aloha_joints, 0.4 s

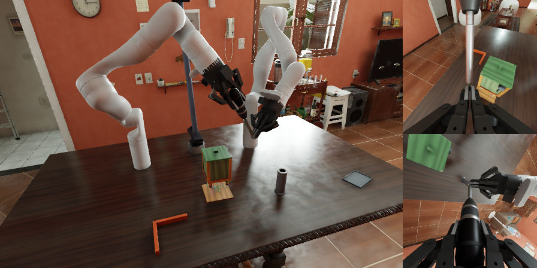R joints -8 58 -120 69 66 89 121, 500 34 452, 14 58 -80, -37 78 50, 36. L joints -37 12 -35 125 -67 45 118, 450 143 290, 34 -72 -61, -90 -43 1, 2. Camera 1140 -254 665, -87 22 -43, 27 96 -5
[-0.645, 0.205, -0.608, 2.188, -1.166, 0.788, 2.068, 0.02, -0.136, 1.014, -2.090, 1.210, 1.155, 1.551, 2.111, 0.42]

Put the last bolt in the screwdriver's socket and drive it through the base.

[-0.639, 0.193, -0.608, 2.172, -1.154, 0.798, 2.038, 0.01, -0.137, 1.013, -2.092, 1.209, 1.154, 1.552, 2.111, 0.00]
